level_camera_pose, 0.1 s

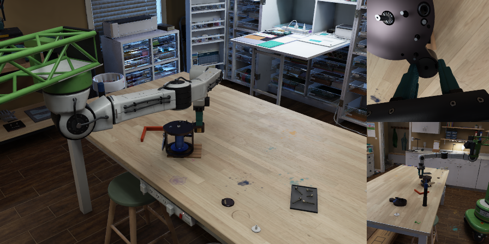R 55 754 1538, 1 100 -1, 9 1 100, 38. Base. Camera 896, -1 44 90, 100 2 0
R514689634501600499509501600038 B500500500

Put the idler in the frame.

R514688635
